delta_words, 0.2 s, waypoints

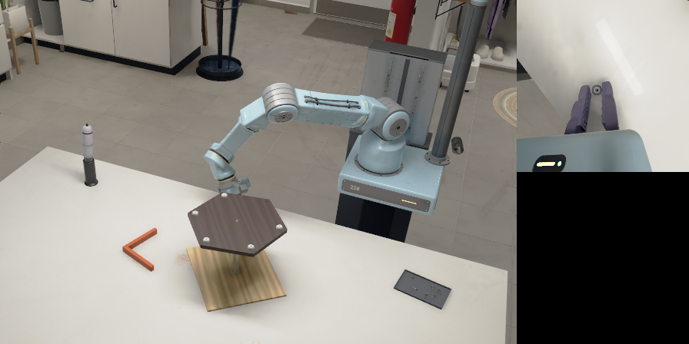R 0 1245 1624, 36 88 -32, -66 -1 -76, 18. Base. Camera 1266, 3 56 83, 100 -6 0

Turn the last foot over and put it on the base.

R right 2 near 3 tipaway 15 tipleft 18 close 4 B500501500
